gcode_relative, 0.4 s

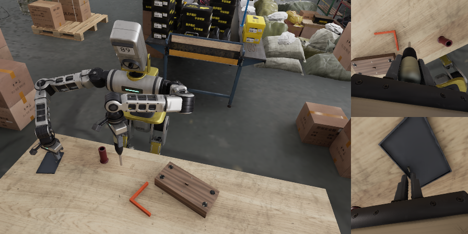R 383 -360 37, -7 2 -100, -20 -98 -1, 8. L 446 55 344, 0 0 -100, -69 -72 0, 36. Base. Camera 1074 384 1077, -75 -11 -65, -20 98 7

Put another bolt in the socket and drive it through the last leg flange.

T1 G91 G1 X13.3 Y-2.1 Z-10.0 A-1.0 B-3.9 C0.0 S0.0
T2 G91 G1 X0.0 Y0.0 Z0.0 A0.0 B0.0 C0.0 S25.6
